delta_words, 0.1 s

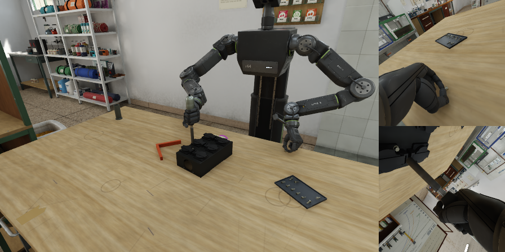R -49 358 814, -77 10 -63, 63 16 -76, 0, tips 31 55 85, 16 28 63, 5 26 63, -7 22 60, -18 22 59. L 428 569 899, -33 94 -9, -26 0 97, 0, tips 15 -33 90, 16 -45 91, 6 -37 56, -8 -35 50, -18 -34 45. Base. Camera 577, -2 42 91, 100 5 0

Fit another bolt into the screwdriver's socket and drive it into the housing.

R right 1 up 1 tipaway 0t498504498i502509482m499512484r499514483l500511478 L right 0 tipaway 0t500498499i500502499m500500500r500500499l501500499 B500500500
